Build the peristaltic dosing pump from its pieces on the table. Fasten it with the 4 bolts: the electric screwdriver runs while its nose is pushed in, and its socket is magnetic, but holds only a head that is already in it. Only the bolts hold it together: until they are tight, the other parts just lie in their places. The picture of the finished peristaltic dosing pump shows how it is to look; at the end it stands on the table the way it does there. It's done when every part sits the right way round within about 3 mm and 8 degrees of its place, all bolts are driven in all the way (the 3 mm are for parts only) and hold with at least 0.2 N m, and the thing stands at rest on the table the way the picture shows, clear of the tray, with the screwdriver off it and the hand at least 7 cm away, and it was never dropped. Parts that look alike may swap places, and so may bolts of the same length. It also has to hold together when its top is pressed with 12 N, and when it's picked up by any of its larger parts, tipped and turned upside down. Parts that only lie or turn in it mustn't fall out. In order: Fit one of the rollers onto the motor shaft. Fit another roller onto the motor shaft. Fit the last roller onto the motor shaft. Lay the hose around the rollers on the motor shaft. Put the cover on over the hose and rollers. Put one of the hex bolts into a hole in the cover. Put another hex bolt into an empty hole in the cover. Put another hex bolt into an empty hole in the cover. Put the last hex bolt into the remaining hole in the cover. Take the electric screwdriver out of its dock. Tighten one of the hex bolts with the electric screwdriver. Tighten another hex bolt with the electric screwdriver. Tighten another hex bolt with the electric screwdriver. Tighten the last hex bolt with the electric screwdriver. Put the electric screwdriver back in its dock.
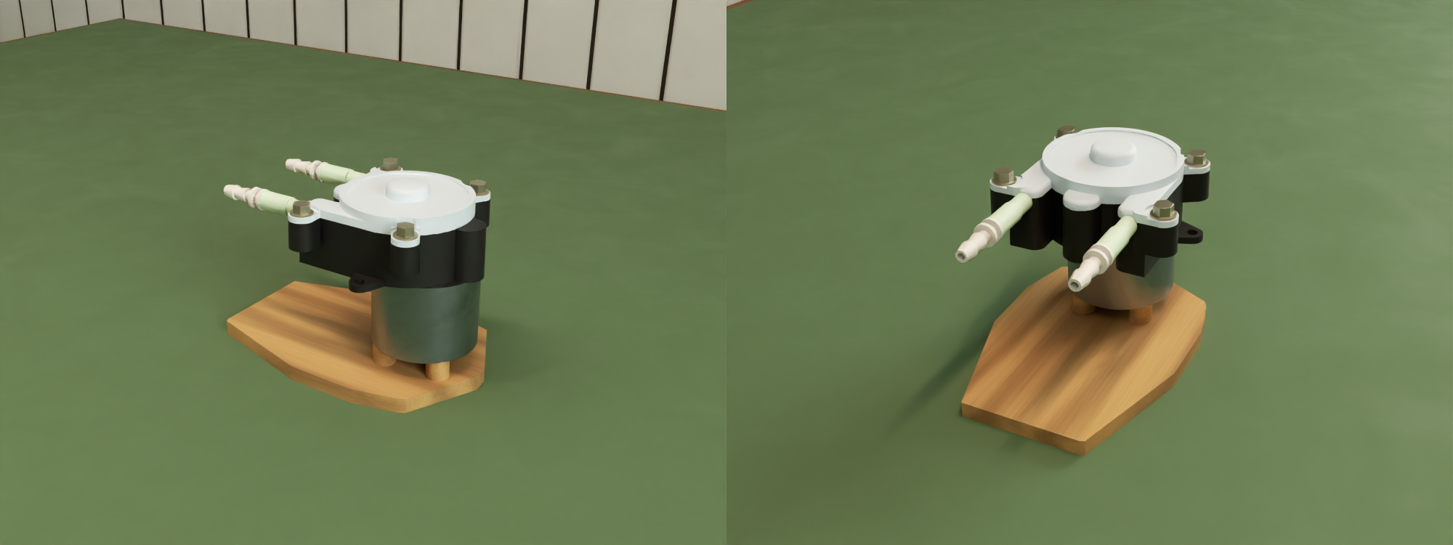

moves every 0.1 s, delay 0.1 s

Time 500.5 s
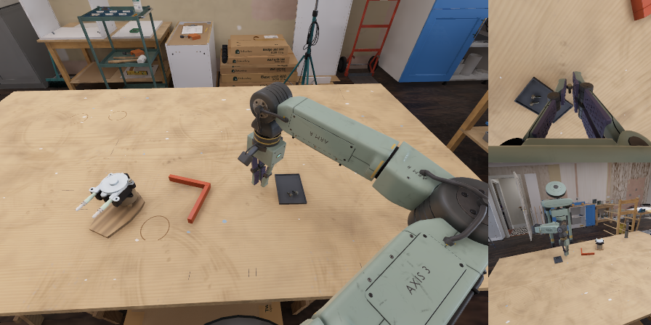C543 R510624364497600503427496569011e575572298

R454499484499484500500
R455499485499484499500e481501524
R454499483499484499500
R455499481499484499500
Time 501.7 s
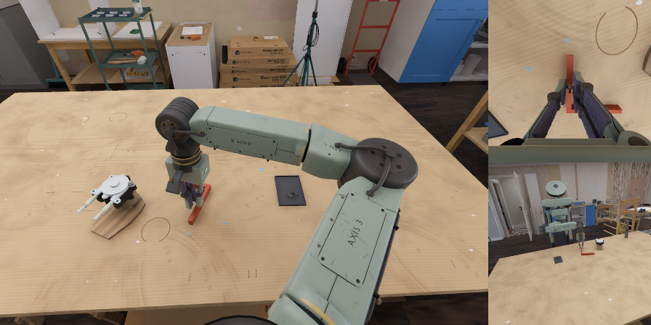C543 R469626347499600499403499524011e555572319

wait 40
R499501500
R499503500
R499504500500501499500
R499504500
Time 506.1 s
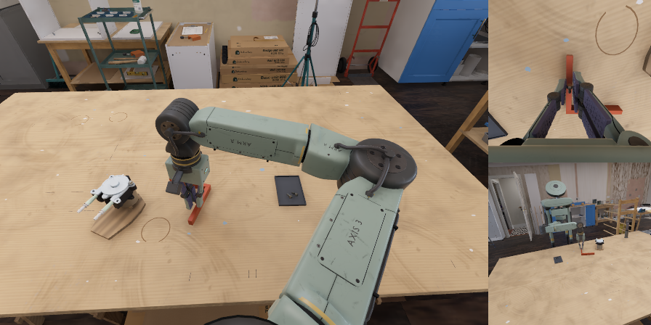C543 R468626347499600499403499525011e555572319

R499504500500501500500
R499503500500501500500
R499503500
R499503500
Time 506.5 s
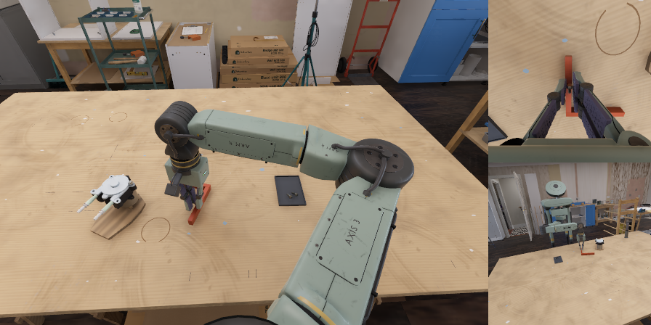C543 R468628347500600499403500526011e554572319

R500503500
R500502500
R500500500
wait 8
R500500500500500500514
